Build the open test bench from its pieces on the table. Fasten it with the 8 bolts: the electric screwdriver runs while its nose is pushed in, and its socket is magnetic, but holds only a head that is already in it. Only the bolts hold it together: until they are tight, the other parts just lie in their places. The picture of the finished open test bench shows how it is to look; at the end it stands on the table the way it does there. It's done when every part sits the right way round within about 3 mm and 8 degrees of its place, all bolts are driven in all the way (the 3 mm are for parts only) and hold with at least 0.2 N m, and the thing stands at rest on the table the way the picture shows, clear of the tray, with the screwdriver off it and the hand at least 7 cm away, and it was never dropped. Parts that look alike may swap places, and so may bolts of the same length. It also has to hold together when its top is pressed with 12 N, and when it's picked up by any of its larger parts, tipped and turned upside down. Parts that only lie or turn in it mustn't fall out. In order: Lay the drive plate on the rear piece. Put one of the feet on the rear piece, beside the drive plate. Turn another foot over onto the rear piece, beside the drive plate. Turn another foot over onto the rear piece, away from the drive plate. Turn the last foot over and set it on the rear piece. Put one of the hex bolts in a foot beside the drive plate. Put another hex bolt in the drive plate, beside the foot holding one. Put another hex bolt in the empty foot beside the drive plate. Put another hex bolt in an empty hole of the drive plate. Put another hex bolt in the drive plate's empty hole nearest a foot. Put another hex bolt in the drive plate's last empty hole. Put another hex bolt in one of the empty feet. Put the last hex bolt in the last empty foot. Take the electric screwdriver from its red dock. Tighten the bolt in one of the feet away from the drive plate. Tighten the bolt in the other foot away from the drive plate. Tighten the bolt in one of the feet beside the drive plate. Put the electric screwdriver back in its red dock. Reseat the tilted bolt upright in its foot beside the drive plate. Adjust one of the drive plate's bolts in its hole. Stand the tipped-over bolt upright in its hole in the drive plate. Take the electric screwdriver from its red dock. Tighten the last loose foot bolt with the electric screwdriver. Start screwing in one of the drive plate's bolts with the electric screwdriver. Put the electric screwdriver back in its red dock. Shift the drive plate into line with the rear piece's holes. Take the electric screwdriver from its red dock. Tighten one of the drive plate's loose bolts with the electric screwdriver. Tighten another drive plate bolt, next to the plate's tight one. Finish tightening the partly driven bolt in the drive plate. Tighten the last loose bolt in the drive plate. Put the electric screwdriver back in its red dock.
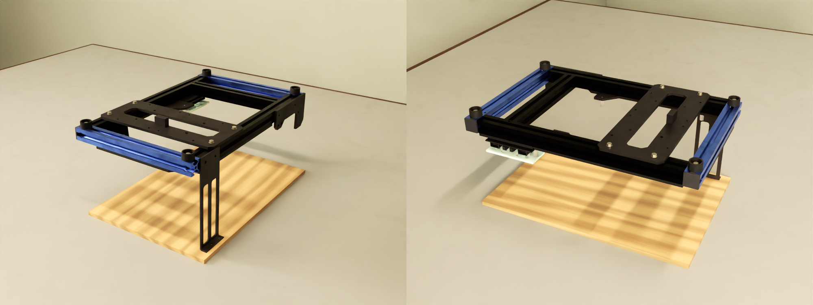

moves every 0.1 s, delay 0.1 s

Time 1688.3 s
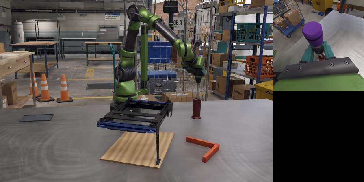C513 R580552569547555569583498444035e503479573

R498526500
R498527500
R499526500
R499524499
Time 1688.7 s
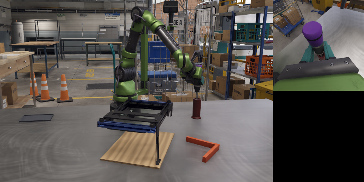C513 R579564569547555569583498444035e507481569

R500520498
R500514499
R500509500
R500507500
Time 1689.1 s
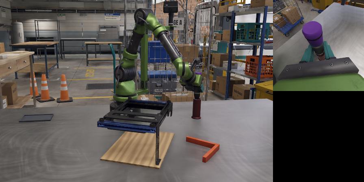C513 R579571568548555569583498444035e511483564

R500508501
R500510501499499500500
R499511501
hold
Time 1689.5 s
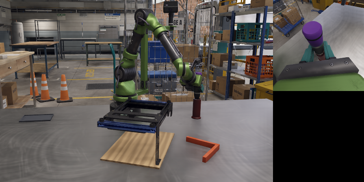C513 R579571568547554570583499444035e512484564

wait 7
R499508501
R499504502
R499500502
R499497501
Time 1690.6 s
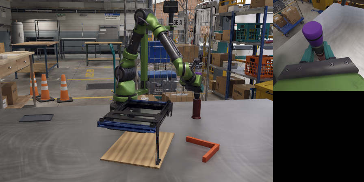C513 R579571568547555569583498445035e512484564

R500496501
hold
hold
hold
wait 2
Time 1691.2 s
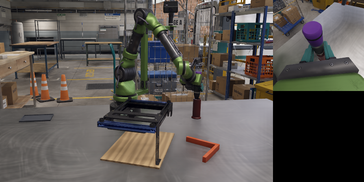C513 R579570569547555569583498445035e511483565

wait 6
R501499500
R502499500
hold
hold
hold
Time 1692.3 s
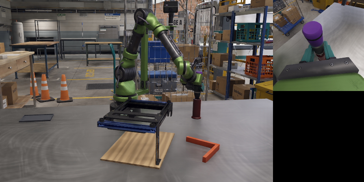C513 R580570569547555569583498445035e511483565

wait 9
R500500500
R500502500
R500505500
R500506500
R500505500
R501503500
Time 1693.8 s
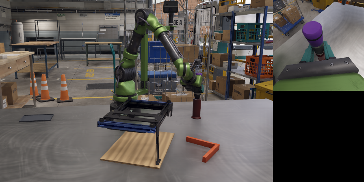C513 R580572569547555569583498445035e512484564

R500502499
hold
hold
hold
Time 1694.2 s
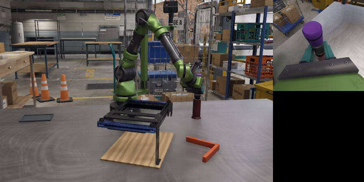C513 R580573569547555569583498445035e513484563

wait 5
R500501499500500500525
hold
hold
hold
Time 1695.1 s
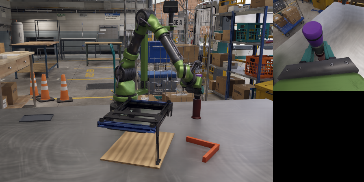C513 R580573569547554570583499445036e513485563

hold
hold
R499500500
R497499497
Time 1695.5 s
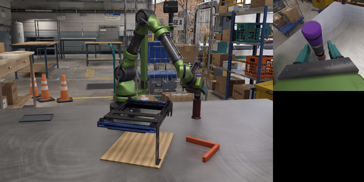C513 R580573569547555569583498445060e513485563

R494497493
R492496489
R490496485
R488495483
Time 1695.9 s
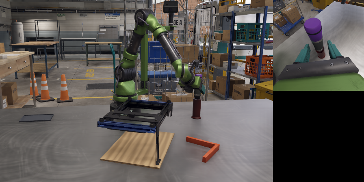C513 R577572565547555569583498445060e512484563

R488494484
R491496488
R494497492
R496498495
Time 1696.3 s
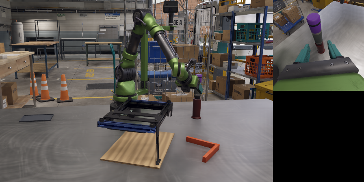C513 R573570559547555569583498445060e510484561

R498499496
hold
hold
R500500500
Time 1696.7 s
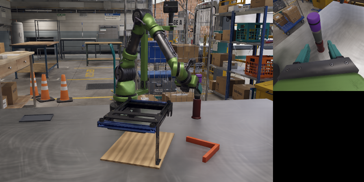C513 R572570557547555569583498445060e509484561

hold
hold
hold
hold
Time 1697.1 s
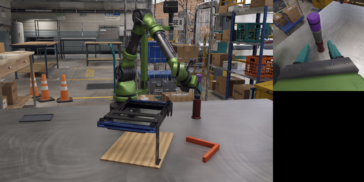C513 R572570557547555569583498445060e509484561

hold
hold
hold
hold
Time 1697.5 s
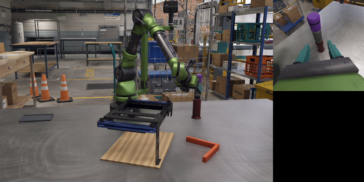C513 R572570557547555569583498445060e509484561

done
